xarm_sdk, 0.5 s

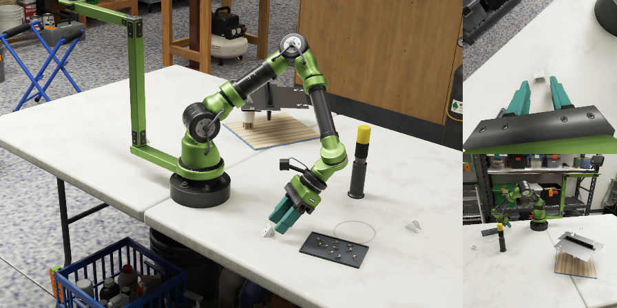R -19 -285 793, -48 36 -80, 58 81 1, 40. Camera -1131 -1054 1618, 69 58 -43, 65 -76 3
arm.set_servo_cartesian([-19.0, -285.3, 792.8, 179.5, -36.9, 144.5])
arm.set_gripper_position(361)

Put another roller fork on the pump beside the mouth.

arm.set_servo_cartesian([-26.2, -280.9, 779.6, 179.6, -36.9, 142.7])
